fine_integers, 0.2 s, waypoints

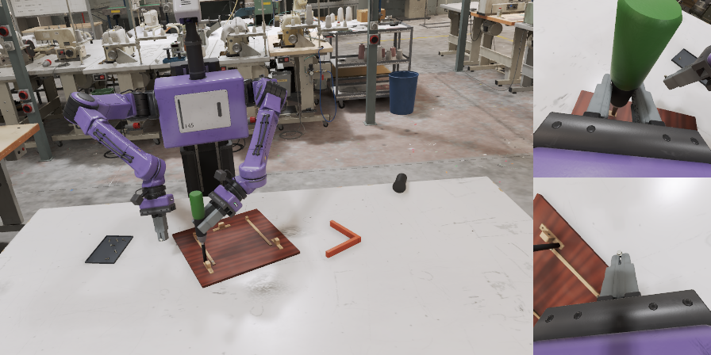R 609 -188 831, 34 3 -94, -32 -94 -14, 2. L 697 -72 901, 30 -82 -49, -94 -34 -1, 31. Base. Camera 1825 -63 1562, -89 15 -43, 20 98 -7
60933,-18829,83131,-29617,5319,-5192,168,69660,-7199,90119,18849,-13215,11126,3075,0,0,0

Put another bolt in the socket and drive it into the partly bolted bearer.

63928,-13492,83313,-29841,1335,-9049,0,69675,-7216,89422,19001,-13245,11047,0,0,0,1
